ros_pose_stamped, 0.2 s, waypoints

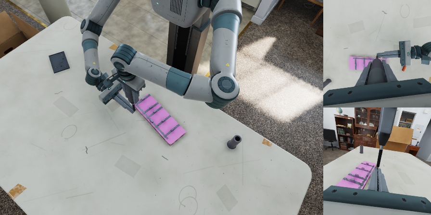R 572 117 115, 1 97 -26, 100 0 1, 2. L 572 130 253, -1 0 -100, -1 -100 0, 37. Base. Camera 890 501 1056, -39 -26 -88, -60 80 3
right_pose: {position: {x: 0.5723, y: 0.1173, z: 0.1153}, orientation: {x: -0.561, y: -0.562, z: -0.433, w: 0.427}}
right_gripper: {position: 0.0015}
left_pose: {position: {x: 0.5718, y: 0.1304, z: 0.2529}, orientation: {x: 1.000, y: -0.003, z: -0.006, w: 0.001}}
left_gripper: {position: 0.0373}
base: {forward: 0.0000, left: 0.0000, turn_left: 0.000}

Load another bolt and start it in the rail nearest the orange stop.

right_pose: {position: {x: 0.5724, y: 0.1166, z: 0.1160}, orientation: {x: -0.562, y: -0.561, z: -0.431, w: 0.427}}
right_gripper: {position: 0.0000}
left_pose: {position: {x: 0.5718, y: 0.1304, z: 0.2469}, orientation: {x: 1.000, y: -0.004, z: -0.003, w: -0.002}}
left_gripper: {position: 0.0004}
base: {forward: 0.0000, left: 0.0006, turn_left: 0.000}
